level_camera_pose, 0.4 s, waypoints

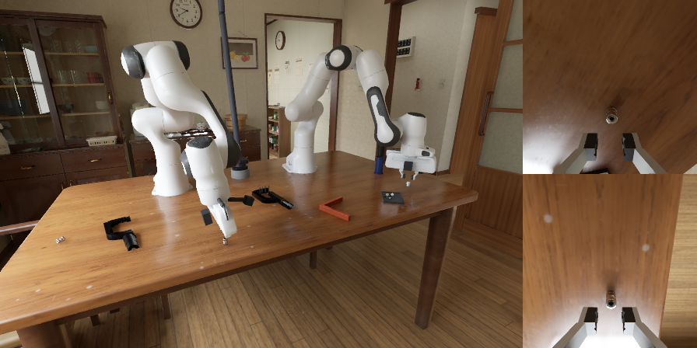R -122 408 741, 16 98 7, 39 0 -92, 26. L 663 407 1197, 4 100 5, 80 0 -60, 26. Camera 1218, -1 30 95, 100 3 0
R470602435516598507539500408026 L666602549504600505580500440026

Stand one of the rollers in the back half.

R468607434551583522539500408026
